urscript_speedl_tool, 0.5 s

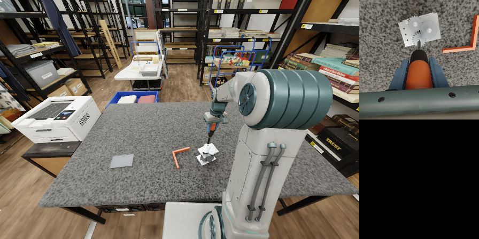R 187 500 485, 0 100 0, -96 0 -28, 32. Base. Camera 765, 0 66 75, 100 0 0

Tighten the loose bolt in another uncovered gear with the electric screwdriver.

speedl(in_tool([-0.014, -0.044, 0.016, -0.32, 0.11, 0.00]), a=5)
rq_move(255)
set_base([0.000, 0.000, 0.000])
